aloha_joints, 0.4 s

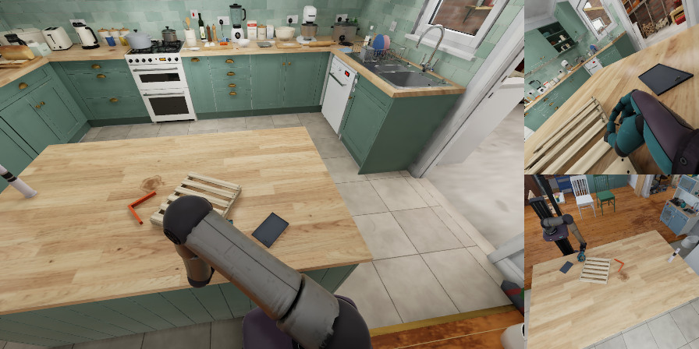R joints -51 71 3 100 78 -78 69, 509 257 57, 92 24 -30, 26 -97 2, 0, tips 18 38 106, 19 53 108, 6 43 70, -10 41 62, -21 39 56. Torso joints 680. Base. Camera 22 146 807, 70 -9 -71, -13 -99 0
[-0.898, 1.236, 0.059, 1.753, 1.360, -1.364, 1.197, 0.00, 0.018, 0.038, 0.106, 0.019, 0.053, 0.108, 0.006, 0.043, 0.070, -0.010, 0.041, 0.062, -0.021, 0.039, 0.056, 0.680, 0.000, 0.000, 0.000]

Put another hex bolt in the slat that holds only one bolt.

[-0.965, 1.338, 0.019, 1.694, 1.290, -1.469, 1.364, 0.00, 0.018, 0.039, 0.106, 0.019, 0.051, 0.107, 0.006, 0.043, 0.070, -0.010, 0.041, 0.063, -0.021, 0.039, 0.057, 0.680, 0.000, 0.000, 0.000]
